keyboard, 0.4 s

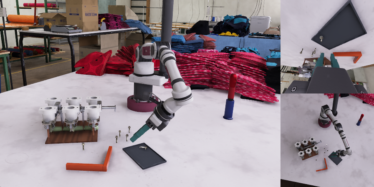R -6 434 853, -61 75 27, -36 4 -93, 22. Camera 495, 1 30 95, 100 -3 0

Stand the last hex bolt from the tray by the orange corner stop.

> d39 f22 w6 k1 e3 l6
